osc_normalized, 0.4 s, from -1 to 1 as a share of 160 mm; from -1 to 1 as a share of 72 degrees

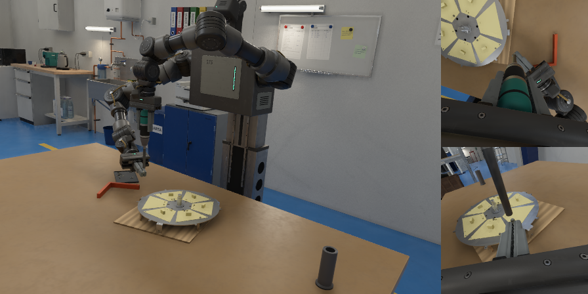R 498 -63 868, 33 91 -24, 94 -35 -1, 2. L 500 -52 1052, 1 0 -100, 21 -98 0, 36. Base. Camera 1362 953 1353, -77 -58 -26, -61 79 7

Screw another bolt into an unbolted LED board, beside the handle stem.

[-0.002, -0.001, 0.053, 0.000, 0.000, 0.000, 1.00, 0.000, 0.005, 0.001, 0.000, 0.002, 0.134, 1.00, 0.000, 0.000, 0.000]
